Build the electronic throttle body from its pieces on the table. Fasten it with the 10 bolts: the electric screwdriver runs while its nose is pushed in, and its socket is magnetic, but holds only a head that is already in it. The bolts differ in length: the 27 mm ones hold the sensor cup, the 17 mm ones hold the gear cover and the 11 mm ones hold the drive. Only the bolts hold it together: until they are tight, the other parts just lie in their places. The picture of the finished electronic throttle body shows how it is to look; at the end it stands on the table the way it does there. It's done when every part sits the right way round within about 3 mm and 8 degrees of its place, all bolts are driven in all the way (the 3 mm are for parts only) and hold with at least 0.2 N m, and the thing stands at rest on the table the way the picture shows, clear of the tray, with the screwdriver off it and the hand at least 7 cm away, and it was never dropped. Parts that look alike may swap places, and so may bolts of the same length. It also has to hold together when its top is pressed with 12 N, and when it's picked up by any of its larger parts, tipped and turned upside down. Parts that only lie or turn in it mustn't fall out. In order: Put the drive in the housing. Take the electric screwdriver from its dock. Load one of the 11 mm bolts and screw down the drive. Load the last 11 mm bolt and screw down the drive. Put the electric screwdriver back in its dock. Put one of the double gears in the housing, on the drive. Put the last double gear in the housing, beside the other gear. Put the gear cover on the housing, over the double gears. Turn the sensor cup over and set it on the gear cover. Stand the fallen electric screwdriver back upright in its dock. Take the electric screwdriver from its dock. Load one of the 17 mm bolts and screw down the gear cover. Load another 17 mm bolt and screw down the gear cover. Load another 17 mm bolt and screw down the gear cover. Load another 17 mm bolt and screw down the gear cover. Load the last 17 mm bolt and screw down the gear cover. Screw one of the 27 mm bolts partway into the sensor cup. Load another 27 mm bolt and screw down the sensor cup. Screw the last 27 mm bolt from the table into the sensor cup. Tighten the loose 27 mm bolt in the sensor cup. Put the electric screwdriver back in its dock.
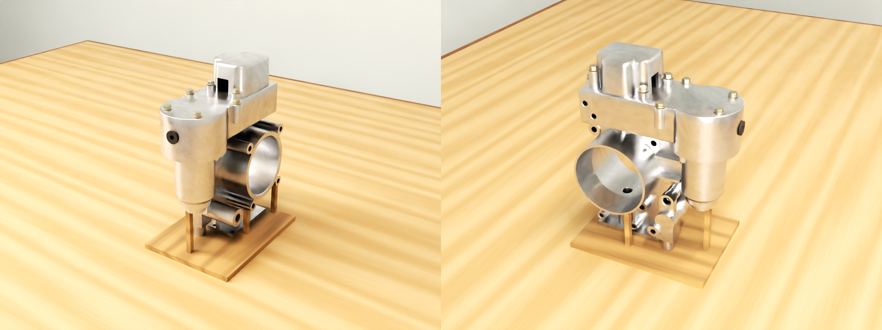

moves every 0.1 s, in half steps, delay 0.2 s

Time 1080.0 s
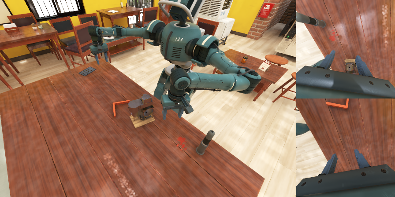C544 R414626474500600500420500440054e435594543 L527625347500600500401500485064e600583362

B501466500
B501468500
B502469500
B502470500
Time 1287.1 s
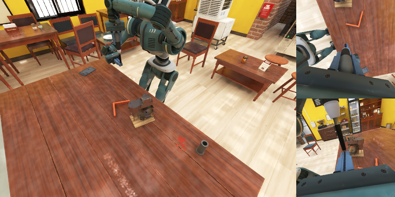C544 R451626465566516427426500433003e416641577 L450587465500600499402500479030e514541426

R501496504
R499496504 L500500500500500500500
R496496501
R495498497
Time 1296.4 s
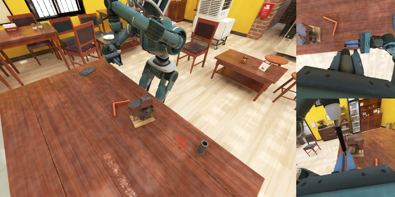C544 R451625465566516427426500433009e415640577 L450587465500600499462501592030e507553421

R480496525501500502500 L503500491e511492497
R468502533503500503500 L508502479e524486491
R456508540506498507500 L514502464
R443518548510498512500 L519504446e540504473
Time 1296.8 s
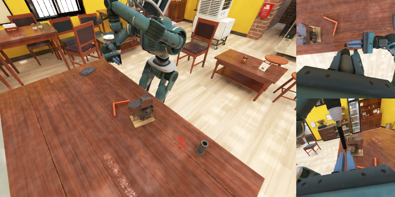C544 R448625468566516426425500433009e415638580 L450587464500600499462501593030e508553421

R437528554511500516500 L521508429e553498474
R434536557514498519500 L523508418
R427542557517498522500 L526506411498502501500e557510468
R422544559520498525500 L528506406
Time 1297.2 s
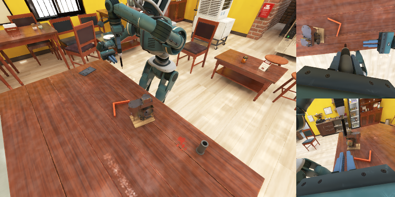C544 R437628478564526428426498433009e414632590 L453589453500600499462500593030e517552416

R416546561522498525505 L530502405500500500500
R416544563522496525500 L532502405
R421544563520496525503 L532500403e556506485
R422544561520496525500 L532502403
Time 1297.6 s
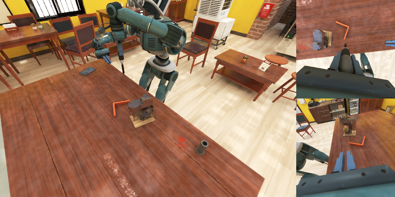C544 R420637491559546434427495431009e412623598 L459590434499600499463501593030e528556409

R422546561520496525500 L530502403e545508489
R420548561522496525500 L530510403
R420548561521496523500 L530514405499500502500
R421548563521496523500 L529522408
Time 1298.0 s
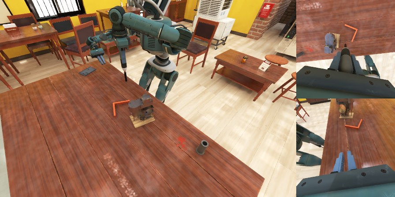C544 R403647505551566444431492428012e411617601 L466591413499600499463500593030e538558406

R419548566522496525500 L526526413
R418546566522496525500 L521534425
R419540564521496523500 L518538440
R419538564521496523500 L513538459
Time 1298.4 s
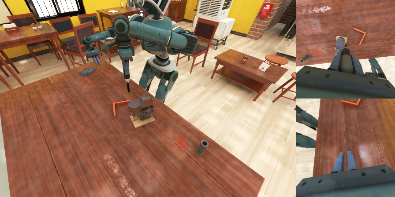C544 R386657519539581457434492425012e410614602 L472596393498600499463500593030e545563404

R419540564522494525500 L509532474
R417544564522494525500 L505524488
R416544561521494523500 L501514498
R417544558523494522500 L500506500
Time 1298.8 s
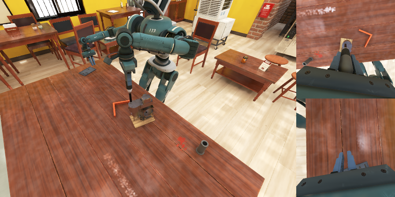C544 R368666533526592472438494422012e408613600 L475604383498600499463500593030e547567402

R422542559523496522500 L501502502
R431542554521496521500
R441544547516496518500
R454540535512496513500
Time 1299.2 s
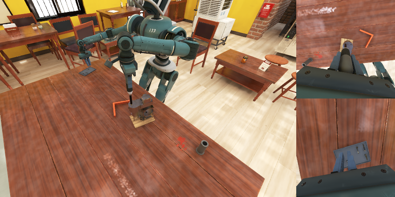C544 R351675546512599489442498418012e406614595 L476606382498600499463500593030e547568402

R468534524509498510500
R481524512506498507500
R491516505 L500498500
R498510501501500502500
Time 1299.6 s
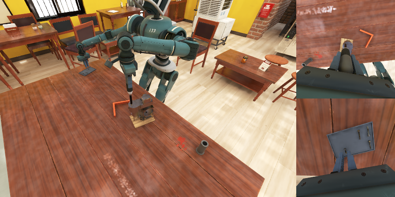C544 R341684554503600499444500417012e405616590 L476607383498600499463500593030e547568402

hold
hold
hold
hold
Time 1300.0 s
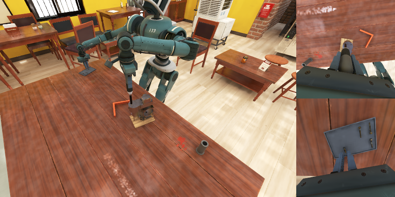C544 R339686555501600500445501417012e405617589 L476607382498600499463500593030e547568402

hold
hold
hold
hold
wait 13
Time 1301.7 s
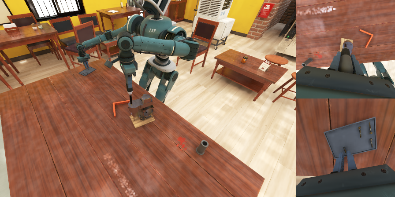C544 R339686555501600500445501417012e405617589 L476607382498600499463500593030e547568402

hold
hold
hold
hold
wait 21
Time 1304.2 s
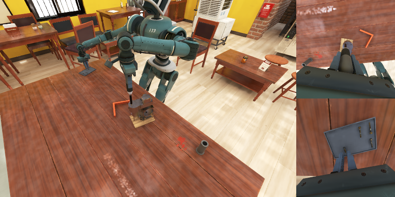C544 R339686555501600500445501417012e405617589 L476607382498600499463500593030e547568402

hold
hold
hold
hold
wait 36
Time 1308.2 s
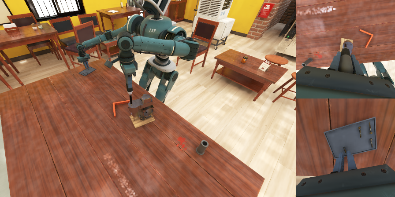C544 R339686555501600500445501417012e405617589 L476607382498600499463500593030e547568402

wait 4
R501502502
R501504502
R501508502
R501510502
R501510502
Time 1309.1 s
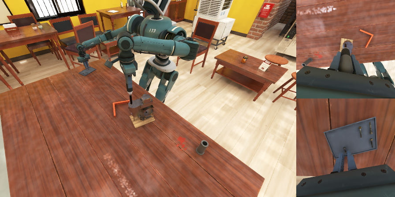C544 R339686555501600500445501417012e405617589 L476607382498600499463500593030e547568402

R500508500
R500510500
R500510500
R500510500
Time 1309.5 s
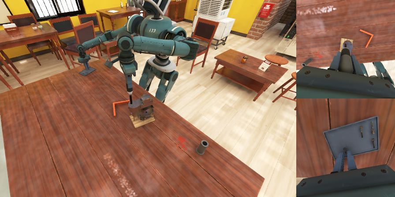C544 R340688555501600500445501417012e405618588 L476607382498600499463500593030e547568402

R500510500
R500510500
R500508500
R500500500
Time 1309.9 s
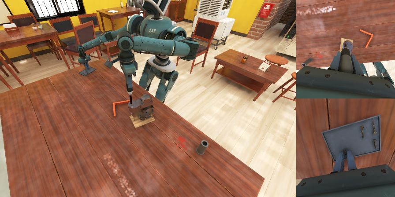C544 R340691555501600500445501417012e405619588 L476607382498600499463500593030e547568402

hold
hold
hold
hold
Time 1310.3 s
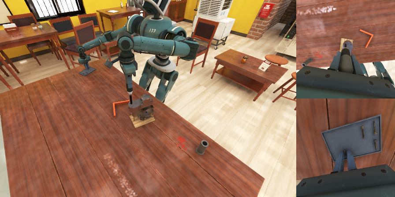C544 R340691555501600500445501417012e405619588 L476607382498600499463500593030e547568402

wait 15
R501500502500500500488
hold
hold
hold
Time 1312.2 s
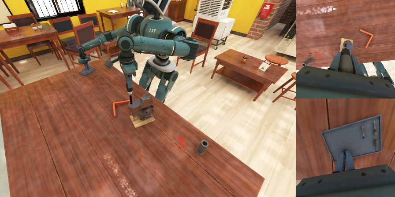C544 R340691555501600500445501417004e405619588 L476607382498600499463500593030e547568402

hold
hold
hold
hold
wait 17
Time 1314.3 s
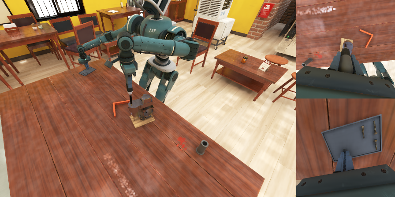C544 R340691556501600500445501417003e405619588 L476607382498600499463500593030e547568402

hold
hold
hold
hold
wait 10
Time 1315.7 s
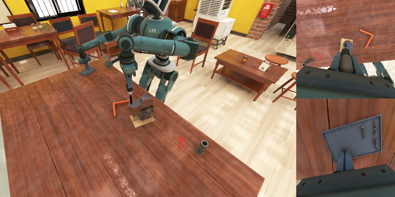C544 R340691556501600500445501417003e405619588 L476607382498600499463500593030e547568402

L500500500
L501504502
L502508501
L502512501
L502510499
L500508500
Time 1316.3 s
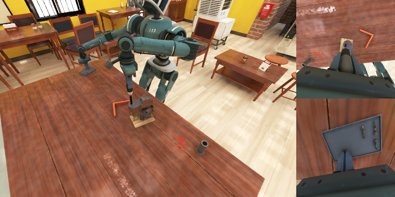C544 R340691556501600500445501417003e405619588 L476608383498600499463500593030e548569402

L500506500
L500504500
hold
hold
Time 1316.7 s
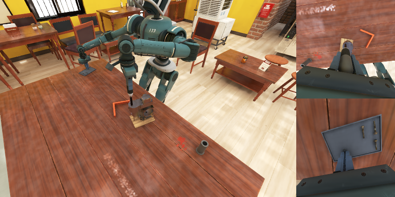C544 R340691556501600500445501417003e405619588 L476610383498600499463500593030e548570402

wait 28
L500500500
L500504500
hold
hold
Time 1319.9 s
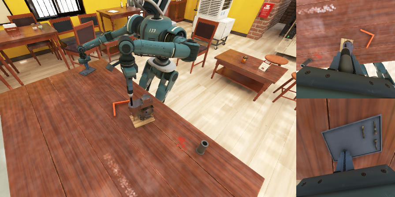C544 R340691556501600500445501417003e405619588 L476610383498600499463500593030e548570402

hold
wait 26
L500504500
L500510500
L500512500
